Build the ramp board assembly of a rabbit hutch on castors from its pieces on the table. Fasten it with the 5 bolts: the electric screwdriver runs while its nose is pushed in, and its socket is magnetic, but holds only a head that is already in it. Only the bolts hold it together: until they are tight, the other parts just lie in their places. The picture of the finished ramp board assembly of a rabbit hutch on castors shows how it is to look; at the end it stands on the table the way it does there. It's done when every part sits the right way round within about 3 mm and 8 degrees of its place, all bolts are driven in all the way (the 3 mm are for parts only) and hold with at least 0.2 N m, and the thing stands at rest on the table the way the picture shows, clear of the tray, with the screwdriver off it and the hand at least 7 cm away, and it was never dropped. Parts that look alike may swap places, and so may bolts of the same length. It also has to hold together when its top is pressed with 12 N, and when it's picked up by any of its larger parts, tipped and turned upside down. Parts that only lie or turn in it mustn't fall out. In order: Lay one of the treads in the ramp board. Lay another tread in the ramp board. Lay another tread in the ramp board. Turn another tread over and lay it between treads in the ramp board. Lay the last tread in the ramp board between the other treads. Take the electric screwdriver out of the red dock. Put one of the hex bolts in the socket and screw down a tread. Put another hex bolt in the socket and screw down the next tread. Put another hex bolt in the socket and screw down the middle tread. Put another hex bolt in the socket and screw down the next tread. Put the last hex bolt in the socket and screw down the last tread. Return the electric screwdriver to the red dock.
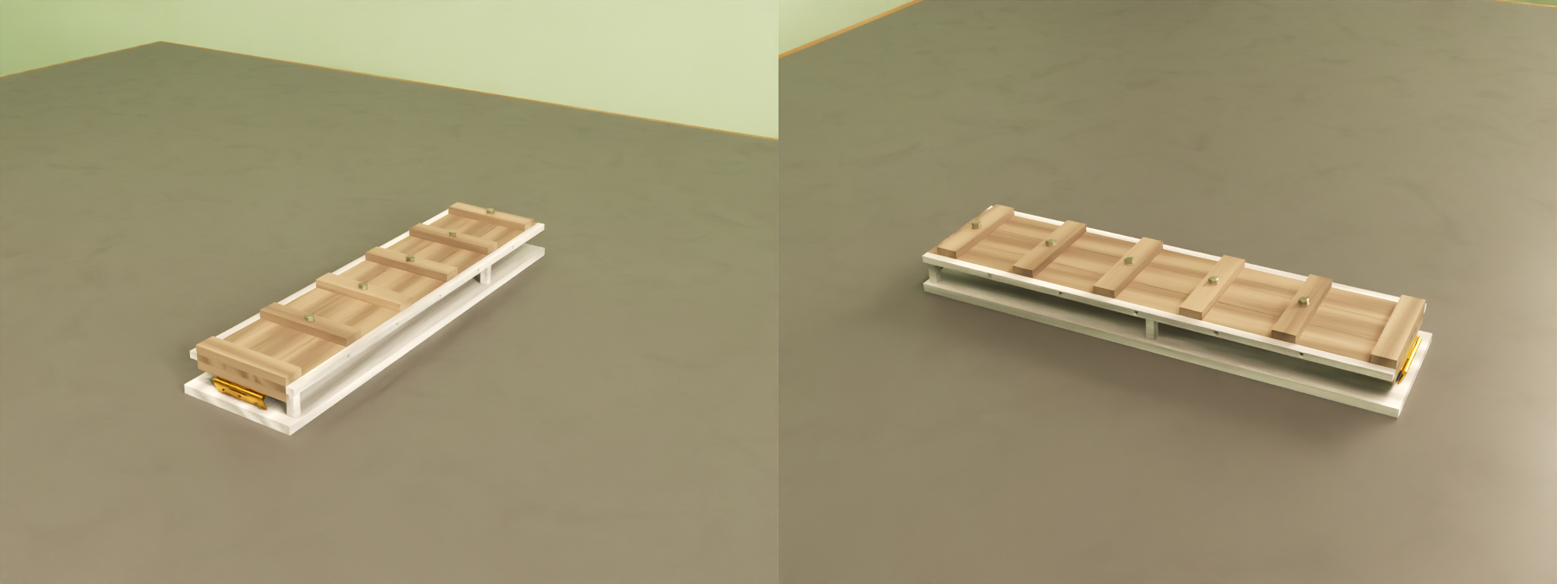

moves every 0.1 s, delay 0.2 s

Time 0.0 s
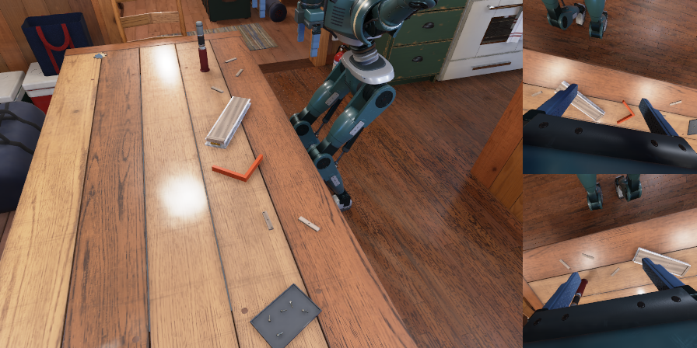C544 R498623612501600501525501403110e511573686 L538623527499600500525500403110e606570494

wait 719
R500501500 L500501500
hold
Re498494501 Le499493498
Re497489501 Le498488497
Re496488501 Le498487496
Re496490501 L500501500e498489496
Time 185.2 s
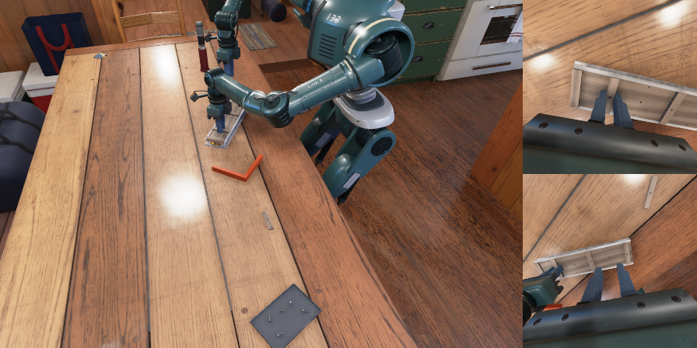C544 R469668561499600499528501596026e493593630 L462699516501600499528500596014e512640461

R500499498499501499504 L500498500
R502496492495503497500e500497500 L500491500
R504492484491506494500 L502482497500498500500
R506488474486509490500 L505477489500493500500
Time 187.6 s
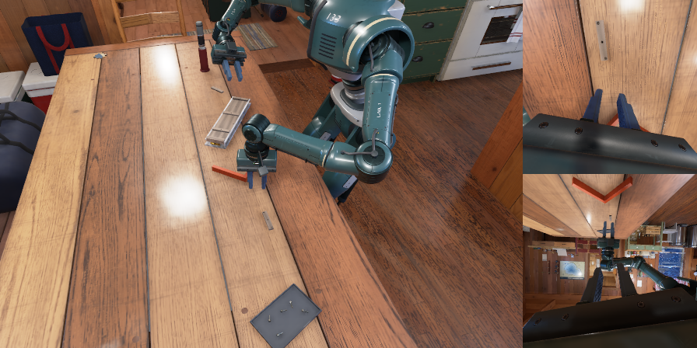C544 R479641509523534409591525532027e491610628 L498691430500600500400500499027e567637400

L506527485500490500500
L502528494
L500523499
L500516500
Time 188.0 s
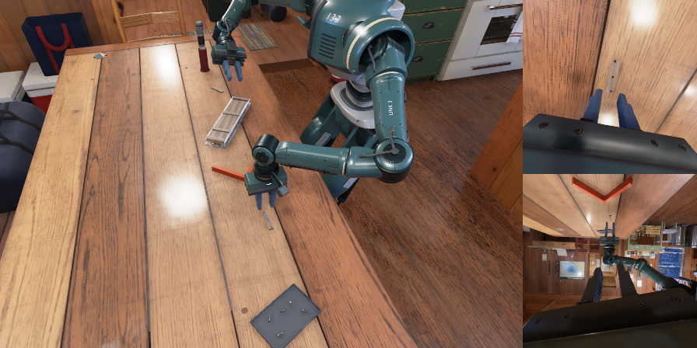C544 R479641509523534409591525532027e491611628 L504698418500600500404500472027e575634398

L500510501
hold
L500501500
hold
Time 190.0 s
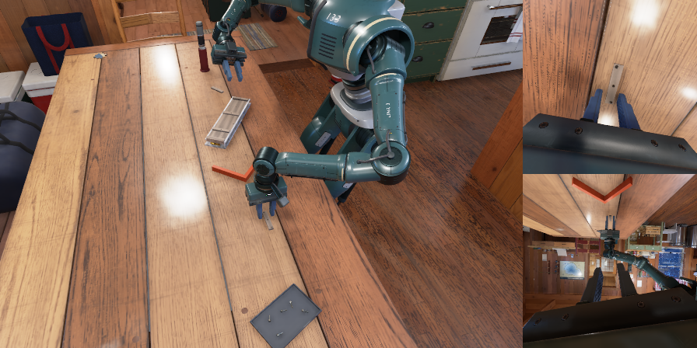C544 R479641509523534409591525532027e491610628 L504706417500600500404500471026e575637399

hold
L500500500500500500495
hold
L500500500500500500496
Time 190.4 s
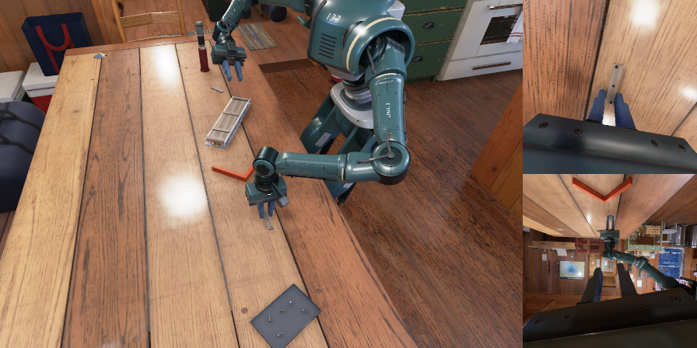C544 R479641509523534409591525532027e491610628 L504706417500600500404500471017e575637399

hold
L500500500500500500496
L500500500500500500505
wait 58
L500496500
L500489500
L499478502
L498467505503500501500
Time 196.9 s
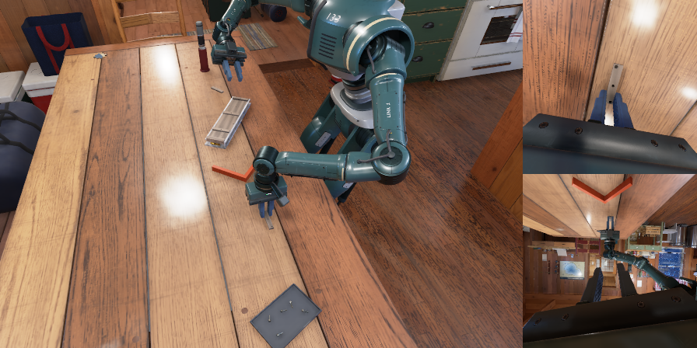C544 R479641509523534409591525532027e491610628 L504704417500600500404500471013e575637399

L496462513508501503500
L493464528516502507500
L490468540523502510500
L488472547527503511500
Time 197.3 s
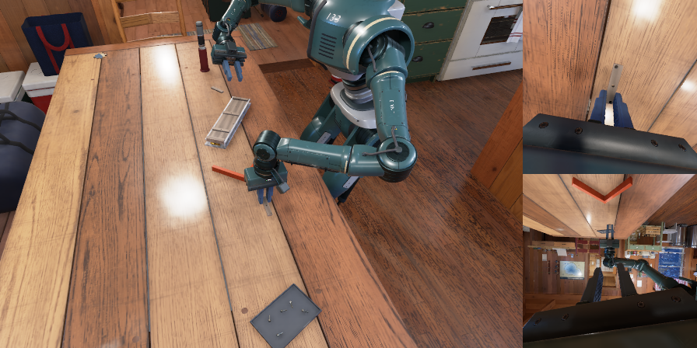C544 R479641509523534409591525532027e491610628 L502690422496600509404498472013e576632397

L488473550529504512500
L488473551530503513500
L487471550530503513500
L487470550530503513500
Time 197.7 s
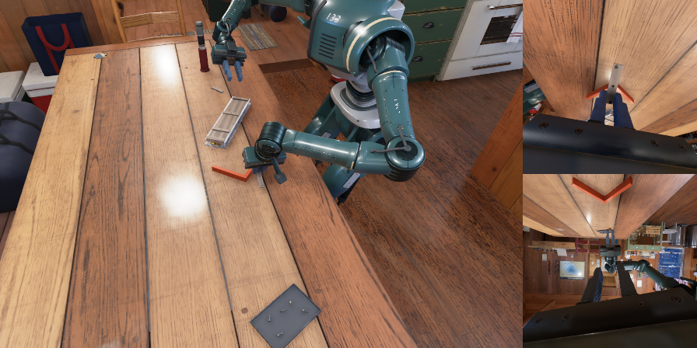C544 R479641509523534409591525532027e491611628 L497678442481586547404492475013e579631396

L488470549530503513500
L489470547529503513500
L488469548530503513500
L489468547529503513500e492543529
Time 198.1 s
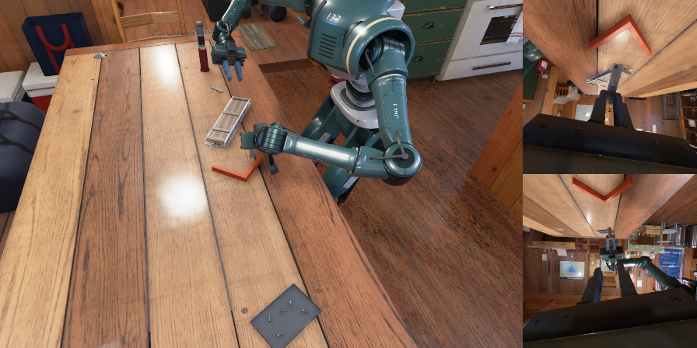C544 R479641509523534409591525532027e491610628 L492665464470553579405485474013e581638399

L490468546529503513500
L490467545530503513500
L491468542529503512500
L492471537525503511500
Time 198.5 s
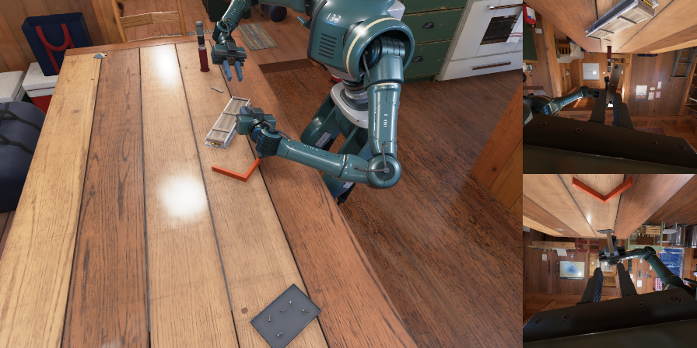C544 R479641509523534409591525532027e491611628 L487652485468508595407478471013e577655411

L493477531521502509500
L496485520514501506500
L498492511508501503500
L499496504
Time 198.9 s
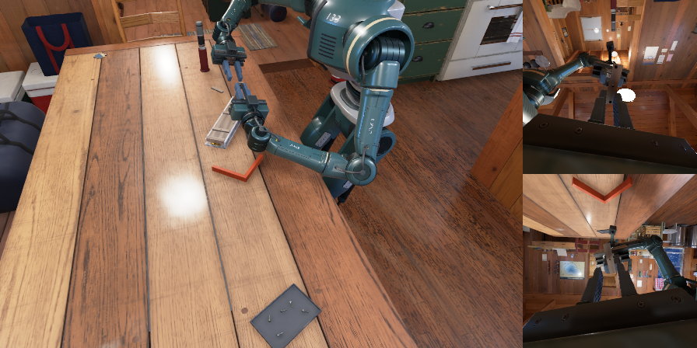C544 R479641509523534409591525532027e491610628 L483640500474470592409476466013e570670430

hold
hold
hold
hold
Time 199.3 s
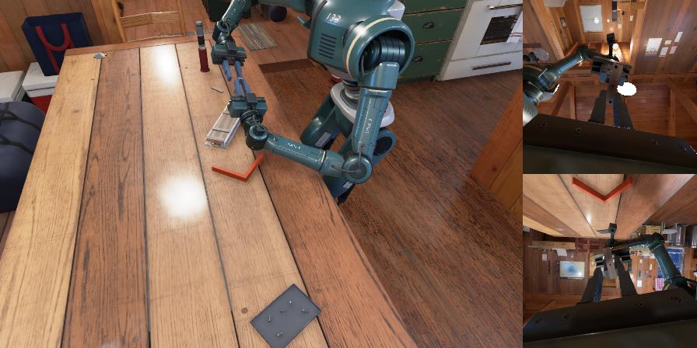C544 R479641509523534409591525532027e491611628 L483639501475466591409476465013e569672434

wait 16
R501501497
R502504492
R502506489500500499500
R502506489
R502504490499499499500
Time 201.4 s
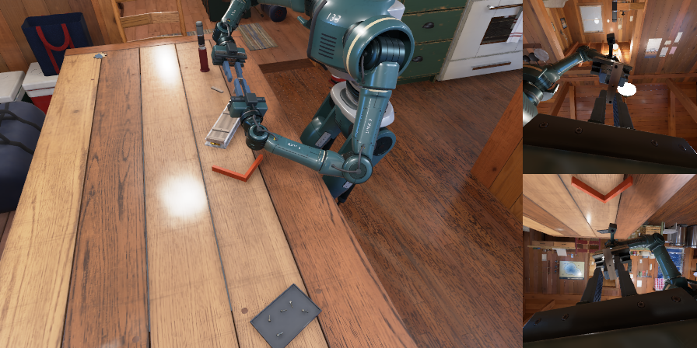C544 R479642507523534409591525532027e490611627 L483639501475466591409476466013e569672434

R502503492
R502502495500500500500
R501501498
hold
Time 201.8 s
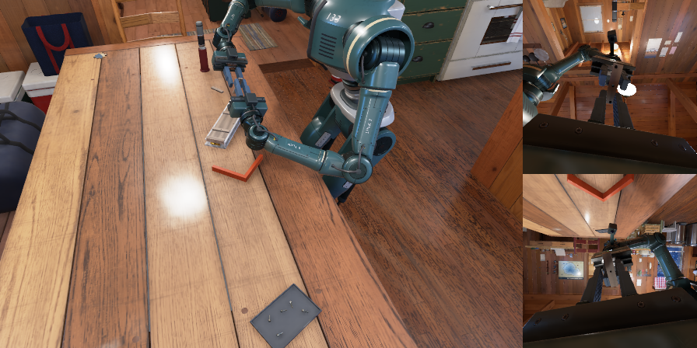C544 R480644503524533409591524533027e488613623 L483639501475466591409476466013e569672434

R500500500500500500495
hold
R500500500500500500495
hold
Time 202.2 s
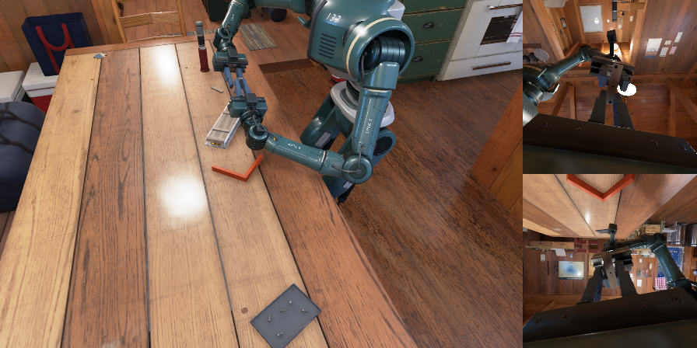C544 R481644502524533409591524533023e487613623 L483639501475466591409476466013e569672434

R500500500500500500495
hold
R500500500500500500496
hold
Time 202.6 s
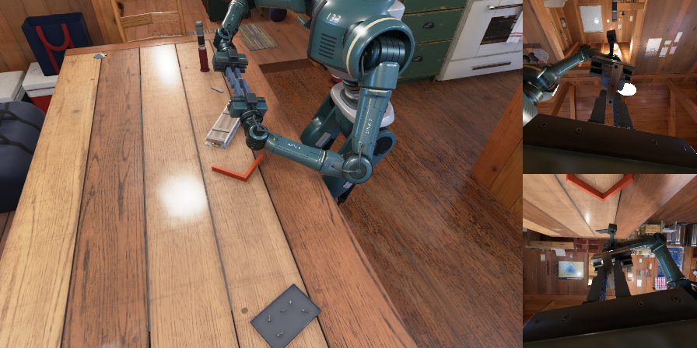C544 R481644502524533409591524533014e487613623 L483639501475466591409476465013e569672434

R500500500500500500496
R500500500500500500505
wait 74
L500500500500500501514
L500500500500500501513
hold
hold
L500501499
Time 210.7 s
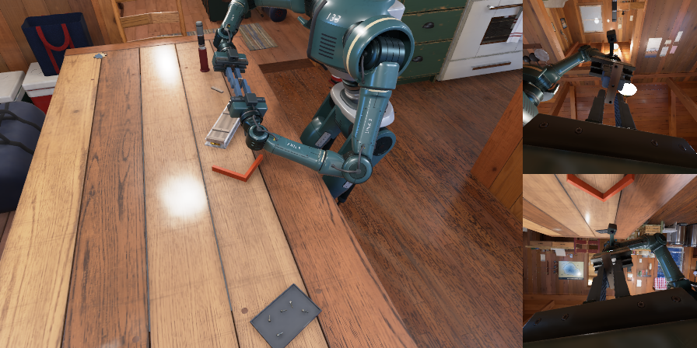C544 R481644502524533409591524533014e487612623 L483639501475466591410475465022e569672435

L502503494
R499499501 L504504488
R498497507 L505504482
R496497514501499501500 L505504479
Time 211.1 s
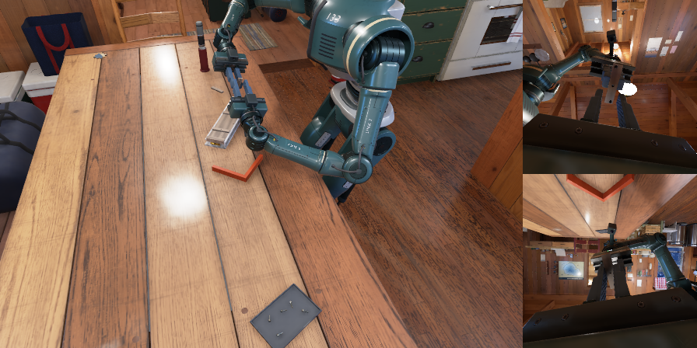C544 R481644502524533409591524533014e487613623 L483639500475466591410475465026e569672434

R494507518507495506500 L503499487
R492519520514491511500 L500494496e500500500
R491529520519488514500 L499494500
R490535519522486516500e488476483
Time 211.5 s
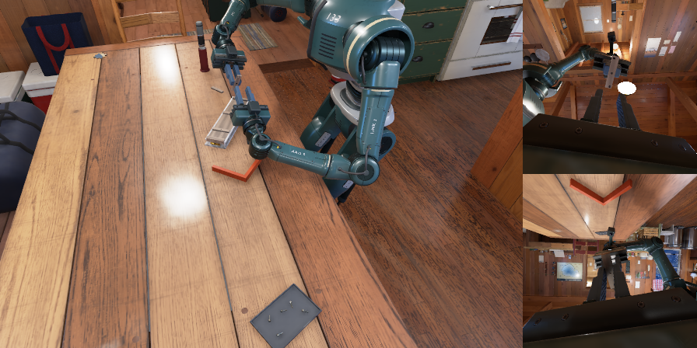C544 R479645507525538411589526537014e489611626 L485640493475466591410475465026e572671431

R490537518524485517500 Le500500500
R490537518524485517500e486479475 L500501500
R489537519524485517500
R487533519523484518500
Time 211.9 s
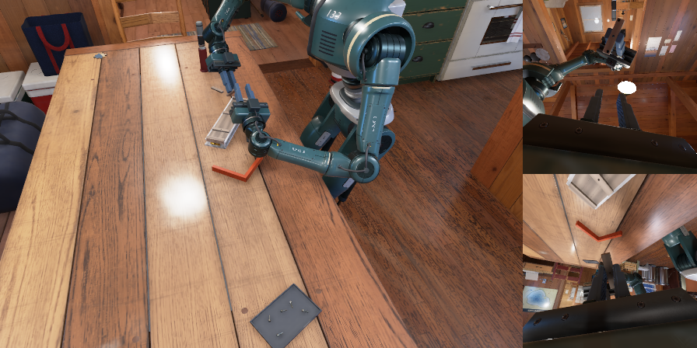C544 R475659515529569433573530562014e484602620 L485639493475466591410475466026e572670432

R488534519523485518500
R487534519523485518500
R487533518522485517500
R488534517521487515500
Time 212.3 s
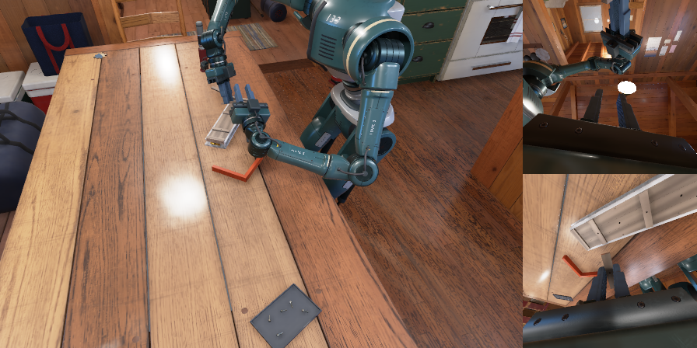C544 R470674524519593468549520585014e479595607 L485639493475466591410475465026e572672431

R492534511514491510500
R497533505506496505500e495521487
R500526502502499502500
R500518500
